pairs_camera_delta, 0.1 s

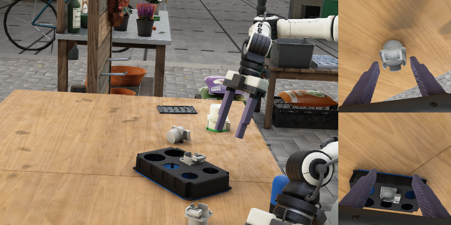R 174 51 1622, -33 94 4, 62 24 -75, 73. L 138 329 889, -37 91 -18, 80 21 -56, 63. Base. Camera 1363, 6 -96 -27

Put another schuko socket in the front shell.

L: position x=+0 y=-1 z=+0 rotation rx=+0.0 ry=-0.1 rz=+0.0 grip=-40
